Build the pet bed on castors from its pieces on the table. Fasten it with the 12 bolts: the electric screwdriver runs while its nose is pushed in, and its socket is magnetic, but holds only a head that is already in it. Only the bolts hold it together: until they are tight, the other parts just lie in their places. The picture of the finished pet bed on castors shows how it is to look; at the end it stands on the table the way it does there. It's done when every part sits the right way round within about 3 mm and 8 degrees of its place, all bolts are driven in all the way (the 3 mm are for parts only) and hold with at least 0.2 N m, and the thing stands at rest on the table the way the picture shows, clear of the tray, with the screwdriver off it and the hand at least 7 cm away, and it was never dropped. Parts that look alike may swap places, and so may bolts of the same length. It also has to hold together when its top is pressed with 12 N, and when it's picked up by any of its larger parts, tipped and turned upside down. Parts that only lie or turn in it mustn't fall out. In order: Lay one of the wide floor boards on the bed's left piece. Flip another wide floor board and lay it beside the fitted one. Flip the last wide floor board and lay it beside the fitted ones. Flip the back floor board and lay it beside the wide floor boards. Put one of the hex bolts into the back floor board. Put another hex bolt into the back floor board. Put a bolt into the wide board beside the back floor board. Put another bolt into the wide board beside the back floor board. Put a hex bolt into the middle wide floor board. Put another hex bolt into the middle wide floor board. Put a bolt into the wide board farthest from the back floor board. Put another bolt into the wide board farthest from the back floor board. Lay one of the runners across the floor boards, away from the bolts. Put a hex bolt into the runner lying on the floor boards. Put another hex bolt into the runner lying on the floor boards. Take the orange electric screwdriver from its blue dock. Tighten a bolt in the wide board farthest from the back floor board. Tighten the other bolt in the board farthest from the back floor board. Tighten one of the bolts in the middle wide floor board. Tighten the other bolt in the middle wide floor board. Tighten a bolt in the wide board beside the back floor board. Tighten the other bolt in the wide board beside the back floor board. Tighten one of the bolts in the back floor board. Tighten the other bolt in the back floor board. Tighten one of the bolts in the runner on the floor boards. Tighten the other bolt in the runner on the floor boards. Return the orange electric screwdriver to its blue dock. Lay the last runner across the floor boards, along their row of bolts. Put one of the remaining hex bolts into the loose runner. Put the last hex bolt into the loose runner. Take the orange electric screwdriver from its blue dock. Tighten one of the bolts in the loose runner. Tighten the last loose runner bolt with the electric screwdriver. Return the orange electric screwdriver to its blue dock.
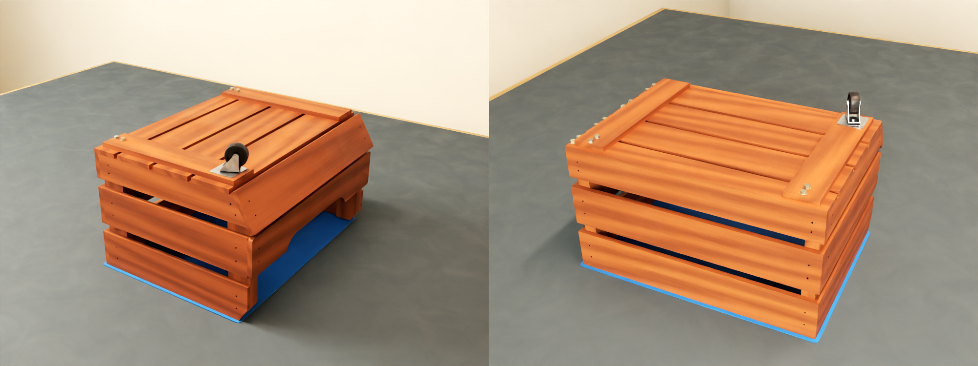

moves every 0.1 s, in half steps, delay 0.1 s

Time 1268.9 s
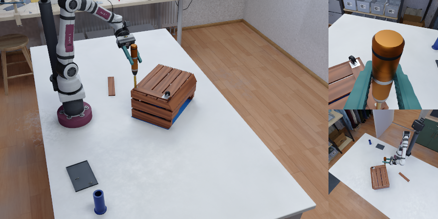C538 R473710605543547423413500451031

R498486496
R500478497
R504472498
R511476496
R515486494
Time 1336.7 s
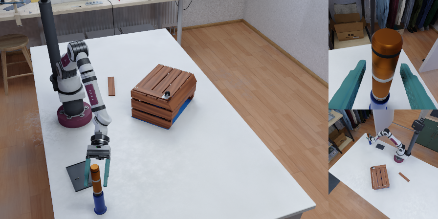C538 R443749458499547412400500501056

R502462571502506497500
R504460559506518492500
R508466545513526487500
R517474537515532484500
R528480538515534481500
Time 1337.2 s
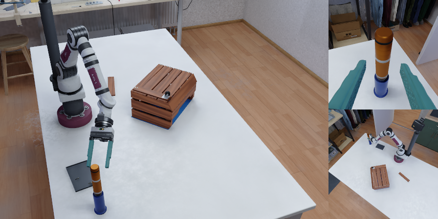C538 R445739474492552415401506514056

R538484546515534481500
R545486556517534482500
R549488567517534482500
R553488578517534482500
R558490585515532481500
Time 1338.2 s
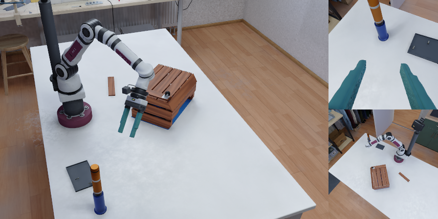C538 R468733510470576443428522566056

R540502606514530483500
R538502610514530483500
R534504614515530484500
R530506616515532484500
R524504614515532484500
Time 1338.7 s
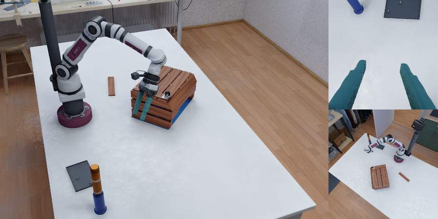C538 R479733542470587462454521586056

R518504615515532484500
R513506615517534482500
R510510613517534482500
R506512607517534482500
R502512604518534481500
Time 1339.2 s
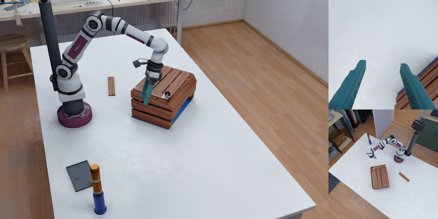C538 R483735571475595481483514597056

R498512598518536481500
R494514590517536482500
R493514579517534482500
R491516569518534481500
R491518559518534481500
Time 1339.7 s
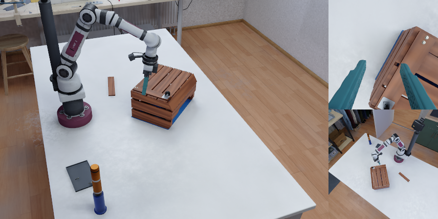C538 R482738592486599498511503599056

R494520549517534482500
R497520539517534482500
R499522527515532484500
R500526516513528487500
R501528506509520489500
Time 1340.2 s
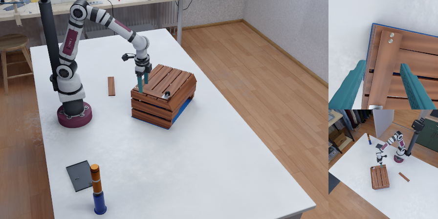C538 R481743604504599514538486591056

R500526503
R500520500
hold
hold
hold
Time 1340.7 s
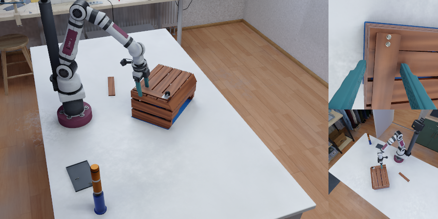C538 R481748605510598517545480587056

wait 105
R502500504
hold
R502500504
hold
R502500501
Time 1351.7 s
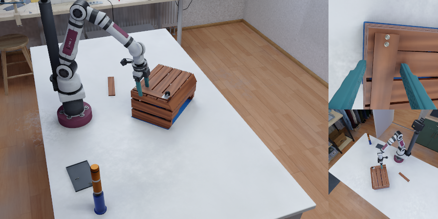C538 R482748605510598517545480587056

R503502502
hold
R503500502
hold
R505500504
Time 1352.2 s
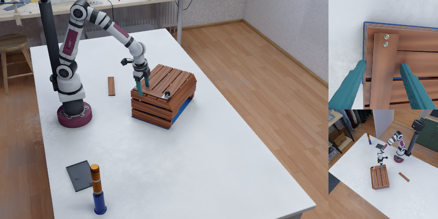C538 R482748605509598516545481587057

R506500502
R507500501
hold
R509498502
hold
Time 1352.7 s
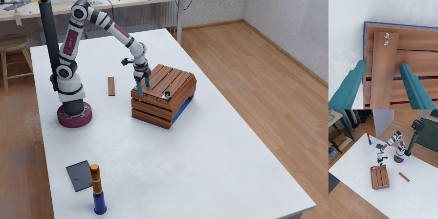C538 R482748605509598516546481587057

hold
hold
hold
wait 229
R506498505
hold
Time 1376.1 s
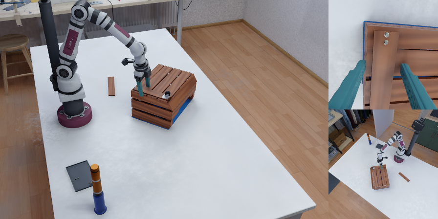C538 R483748605509598516546481587057

R506496505
hold
R509498505
hold
R510498503
R510498503
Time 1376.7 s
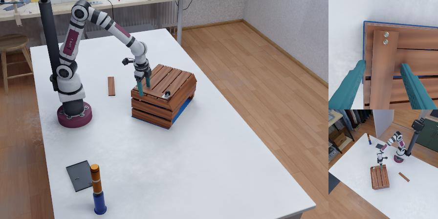C538 R483748605508598516546482587057

R510500503
R510500503
R510500503
hold
hold
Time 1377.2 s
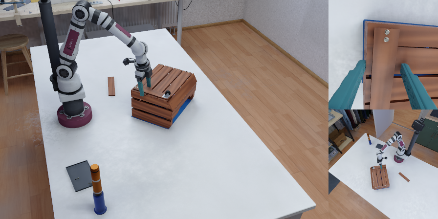C538 R484748605508598516546482587057

hold
hold
hold
hold
hold
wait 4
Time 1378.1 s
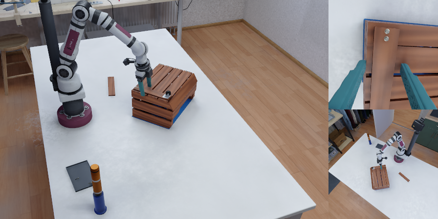C538 R484748605509598517545481587056

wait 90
R501500498
R500500497
R498500496
hold
R498498496
R498498496
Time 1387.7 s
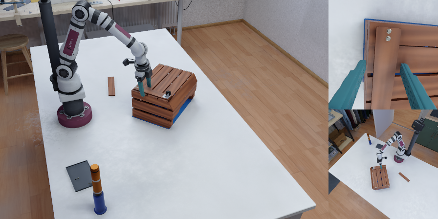C538 R484748605510598517545480587056

R498500496
R497498498
R497494498
R498488499
R498484499
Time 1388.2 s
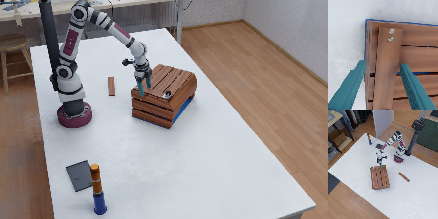C538 R483747604510598517545480587056

R500486500
hold
hold
hold
hold
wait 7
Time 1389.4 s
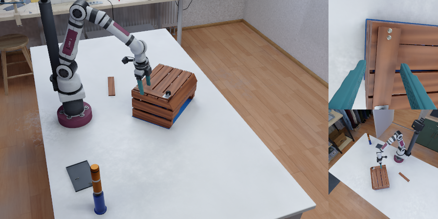C538 R483745604510598517545480587056

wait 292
R500498500
R499490502500504500500
R498482506499510502500
R496480525498520503500
R490482548496528505500
R483496576495530506500
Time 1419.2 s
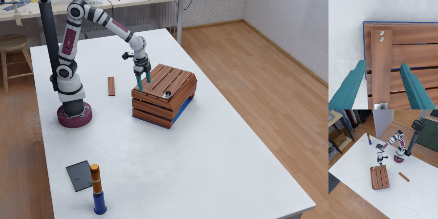C538 R483742607510598515554482582056

R478508592498530506500
R471518600499528504500
R466520601499524504500
R460526598499522504500
R456528593501520506500
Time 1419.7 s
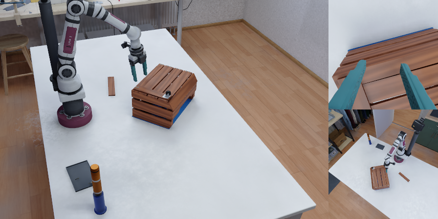C538 R474745633509599508574488566056

R450532591501520506500
R446536590502520504500
R441538586502520504500
R438540581501518506500
R435544578501518506500
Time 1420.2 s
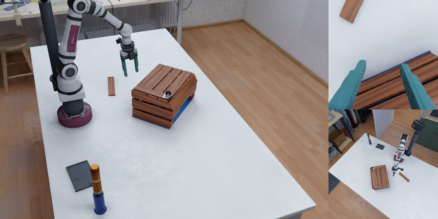C538 R462753653507600505584492553056

R433546574499520504500
R428550571501522506500
R426552567501522506500
R426558561501524506500
R426562554501526506500
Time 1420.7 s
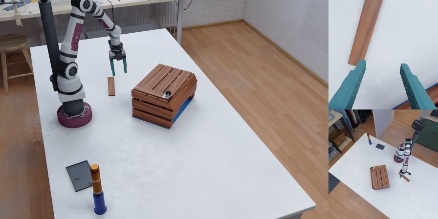C538 R442768672504600501594496534056

R438564540499528507500
R450562527499530507500
R470554515501522506500
R487540507502512504500
R499524502
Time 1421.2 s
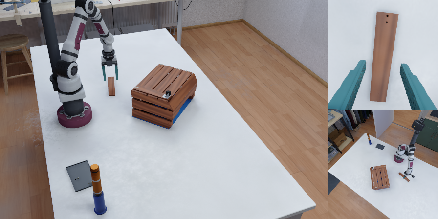C538 R431781678500600499599500515056

hold
R500502500500500500500
hold
hold
hold
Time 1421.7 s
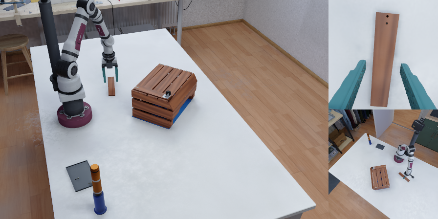C538 R431783678500600499599501514056

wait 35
R500504500
R500516503
R500524503
R499524502
R498518499
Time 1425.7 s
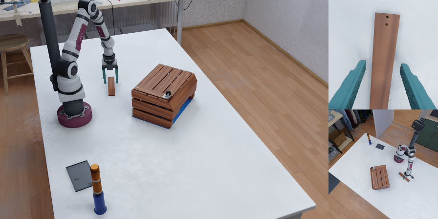C538 R431786678499600499599501514056

R500512500
R500508500
R500504500
hold
hold
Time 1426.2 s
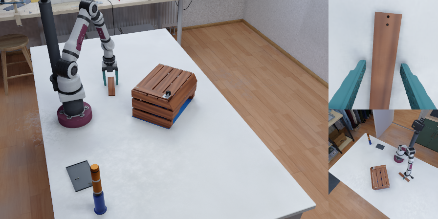C538 R431789678500600499599501514056

R500500500500500500460
R500500500500500500460
R500500500500500500460
R500500500500500500460
R500500500500500500490
R500500500500500500490
R500498500500500500490
R500492500
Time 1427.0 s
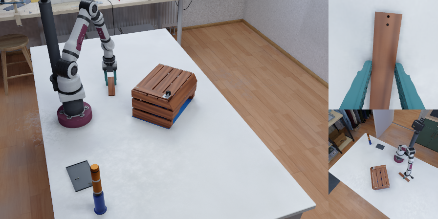C538 R431789678499600499599501514037

R500486500
R501482498
R501486498
hold
hold
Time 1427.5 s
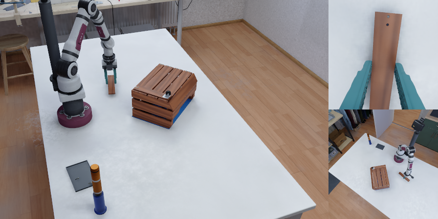C538 R431786678499600499599501514037

hold
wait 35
R500496500
R503484500500496500500
R507466498500490500500
R519444495500482500500
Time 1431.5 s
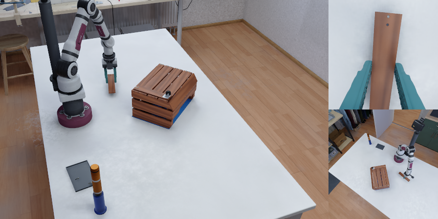C538 R431784678500600499599501516037

R533428493500476500500
R550422492499476502500
R562422490497476500500
R573424489498476499500
R580428487498478499500
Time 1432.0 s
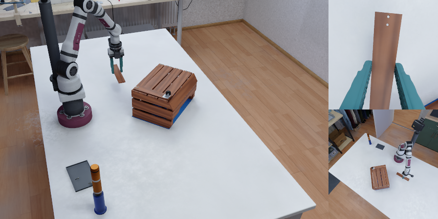C538 R443765676499600500593501536037

R585434483498480499500
R586438482498480499500
R586444479498480499500
R587448477498480499500
R591452476498480499500
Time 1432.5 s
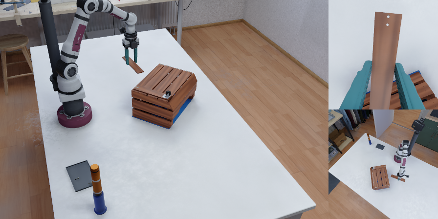C538 R464749672499600500585501552037

R594454475498480499500
R596458472498480499500
R596462472500480497500
R599470469500480497500
R600476467500478497500
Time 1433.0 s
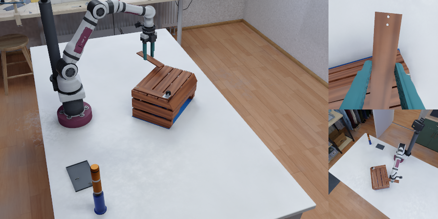C538 R488737666499600499575501566037

R600486465498474499500
R598498463500472497500
R589518466500470497500
R573538469500468497500
R549550480500472497500
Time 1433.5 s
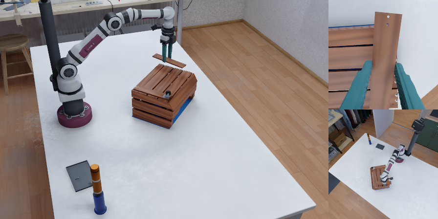C538 R512737658499600499557501582037

R526552490500480497500
R508542496
R501528498
R500512500
hold
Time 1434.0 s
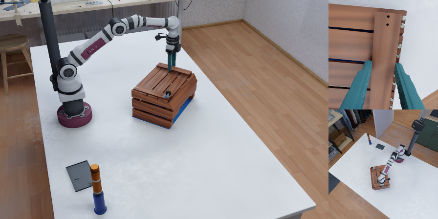C538 R516747656501600499547501588037

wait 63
R500502500500498500500
hold
R498504499
hold
hold
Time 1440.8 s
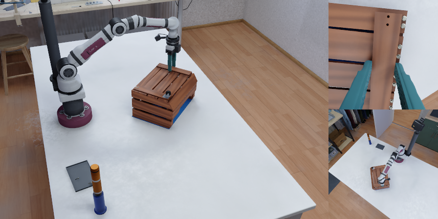C538 R516747656501600499546501589037

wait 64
R500502500
hold
R500504500
R500504500
R500504500
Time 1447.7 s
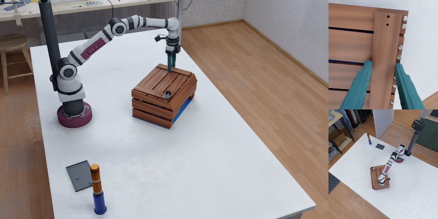C538 R516748656500600499546501589037

R500504500
R500504500
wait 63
R500502500500498500514
R500502500500498500506
R500500500
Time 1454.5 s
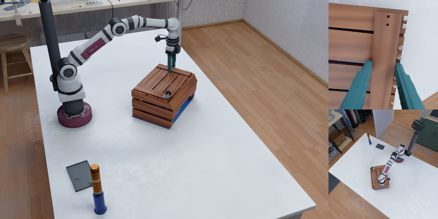C538 R516749656501600499546501589042

hold
hold
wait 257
R500498500
R500488500500504500500
R500476497500506500500
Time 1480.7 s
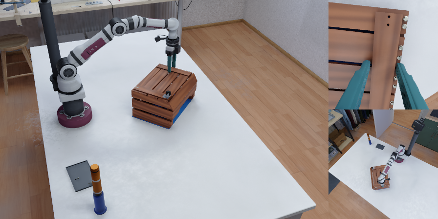C538 R516748656501600499545501589043

R498474486497516500500
R494478472497526500492
R487482449497536500500
R477484426497538500484
R472490411497536500500
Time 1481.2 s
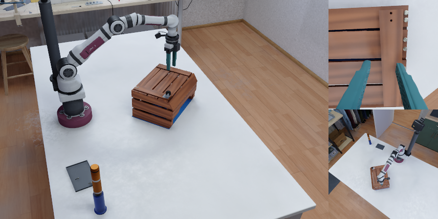C538 R515743650500600497560502580035

R468494403499534502492
R464500397499532502500
R460502396496530502493
R455504400496528502500
R453502401496526502500
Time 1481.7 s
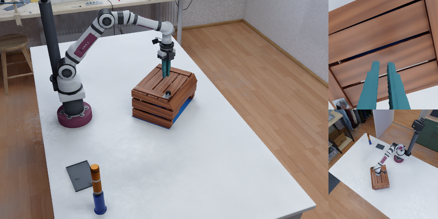C538 R507742625500600497581502558012

R451502402496526502500
R446502401496526502500
R444506404497526500500
R441508407496526502500
R440510409496524502500
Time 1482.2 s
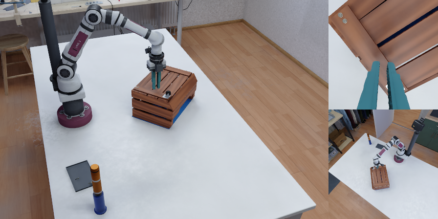C538 R495743600499600496593502538012

R440510409496524502500
R439514410498526503500
R437516412498528503500
R435518415496528502500
R434518419496528502500
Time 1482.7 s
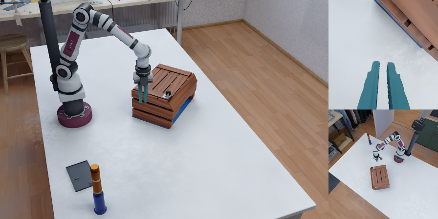C538 R478746574497600495599503513012

R434520419496528502500
R431520417496528502500
R431522417496530502500
R431526417496530502500
R431528414496530502500
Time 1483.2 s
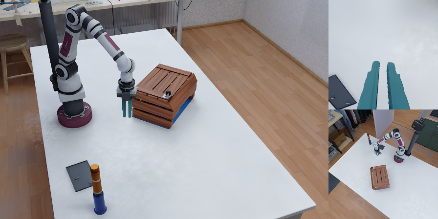C538 R463751555496600495599503490012

R432528412496530502500
R432530415496532502500
R432532418496532502500
R431534419496532502500
R433532421495532503500
